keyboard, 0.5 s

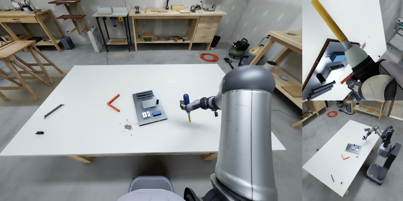R 203 506 412, -36 41 84, -79 35 -51, 0, tips 14 56 98, 18 60 104, 4 31 101, -11 46 102. Base. Head 0 50. Camera 1434, 0 76 65, 100 0 0

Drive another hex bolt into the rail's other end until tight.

> a69 r14 s22 i1 e2 j2 middle 0 1 0 ring 0 -3 -1
